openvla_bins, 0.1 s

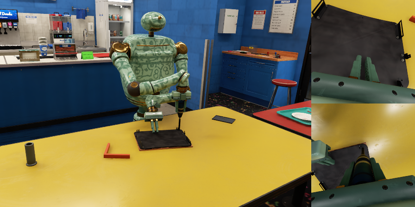R 153 41 1580, -3 96 28, 98 -3 20, 36. L -1 168 1563, 13 88 -45, -98 3 -21, 12. Base. Camera 661, 3 -95 -30

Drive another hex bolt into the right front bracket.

128 128 128 128 128 128 0 128 128 128 128 128 128 27 128 128 128
